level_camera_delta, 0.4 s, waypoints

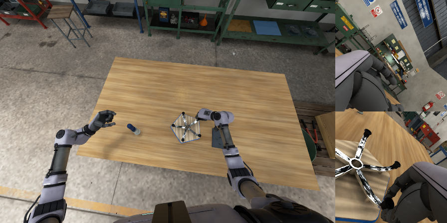R 246 831 265, -4 99 10, -89 -8 45, 4, tips 15 32 125, 21 59 125, 5 44 65, -12 42 58, -28 39 53. L -291 576 182, 99 -10 -5, -4 10 -99, 21, tips 15 -21 125, 23 -71 126, 5 -44 74, -11 -40 66, -27 -38 59. Base. Camera 890, 0 93 36, 100 0 0

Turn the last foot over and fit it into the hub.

R501501500500500500503t500498500i500502500m500500500r500500500l500500500 L500500500500500500501t500500500i500500500m500500500r500500500l500499499
